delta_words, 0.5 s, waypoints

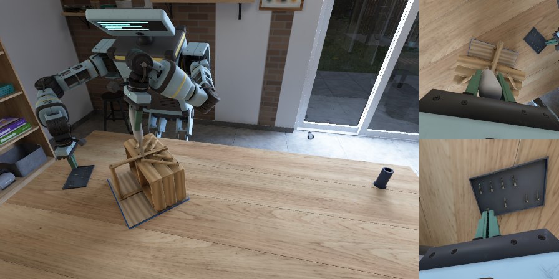R -638 675 827, 0 100 0, 15 0 -99, 2. L -258 377 681, -20 97 -15, -61 0 80, 33. Base. Camera 1468, 0 54 84, 100 0 0

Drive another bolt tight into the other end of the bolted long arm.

R right 0 tipaway 0 open 2 L down 3 tipaway 0 close 33 B500500500
